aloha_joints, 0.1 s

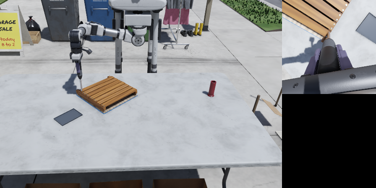R joints 89 103 -81 84 -78 100 -90, 634 -400 984, 0 0 -100, 100 -4 0, 34. Torso joints 570. Base. Camera 2082 -106 1727, -84 7 -54, 6 100 2
[1.545, 1.801, -1.418, 1.459, -1.358, 1.746, -1.578, 0.31, 0.570, 0.000, 0.000, 0.000]

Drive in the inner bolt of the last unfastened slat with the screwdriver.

[1.545, 1.797, -1.423, 1.462, -1.361, 1.742, -1.577, 0.19, 0.570, 0.000, 0.000, 0.000]
